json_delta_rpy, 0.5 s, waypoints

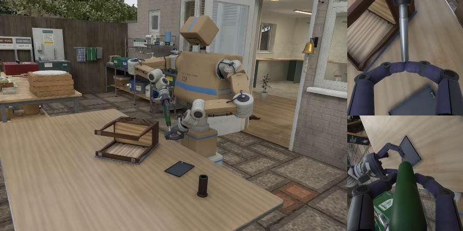R 301 57 228, 26 68 -68, -36 -59 -72, 22, tips 0 -19 145, 0 20 146. L 342 152 127, 0 -71 -71, -96 19 -19, 0, tips 0 7 129, 0 -6 130. Base. Camera 1124 1257 654, -56 -78 -28, -82 57 4

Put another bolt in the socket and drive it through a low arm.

{"right": {"position": {"x": 1.8, "y": 0.1, "z": 0.6}, "rotation": {"roll": 3.7, "pitch": 13.8, "yaw": -13.1}, "grip": 0.07, "thumb": {"thumb_x": 0.0, "thumb_y": 26.6, "thumb_z": -13.7}, "index": {"index_x": 0.0, "index_y": -39.5, "index_z": -22.6}}, "left": {"position": {"x": -0.4, "y": 0.1, "z": -0.4}, "thumb": {"thumb_x": 0.0, "thumb_y": -9.3, "thumb_z": -6.8}, "index": {"index_x": 0.0, "index_y": 16.1, "index_z": -11.3}}, "base": {"forward": 0.0, "left": -0.4, "turn_left": -0.1}}
